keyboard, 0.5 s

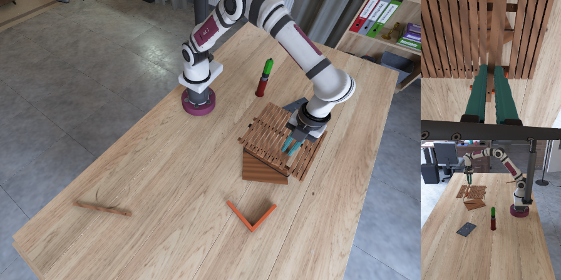R 242 508 258, -2 100 -8, 77 -3 -64, 10. Camera 725, 0 87 50, 100 0 0

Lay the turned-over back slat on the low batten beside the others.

> d12 f17 w14 i1 q2 j1 x3
